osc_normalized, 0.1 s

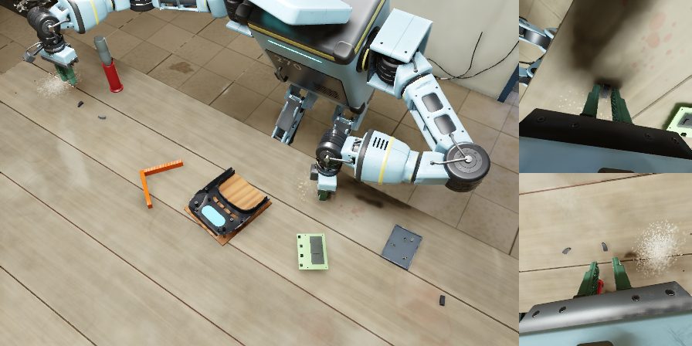R 481 -665 116, 2 0 -100, 11 -99 1, 26. L 346 222 14, -1 -1 -100, 88 47 -1, 21. Base. Camera 1034 471 1062, -49 -34 -80, -56 83 -1

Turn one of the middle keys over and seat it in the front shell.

[0.000, 0.000, 0.000, 0.000, 0.000, 0.000, 0.54, 0.000, 0.000, 0.000, 0.000, 0.000, 0.000, 0.67, 0.000, 0.000, 0.000]
